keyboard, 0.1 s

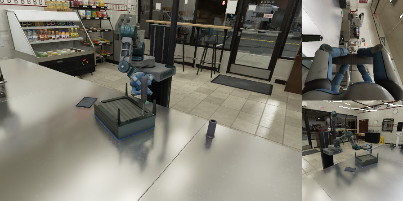R -18 357 936, 26 -2 -97, -68 -71 -17, 45, tips 0 -33 155, 31 0 154, 0 31 154, -31 0 154. Base. Camera 1358, 2 41 91, 100 -5 0

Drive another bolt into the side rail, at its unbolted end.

> f1 x15
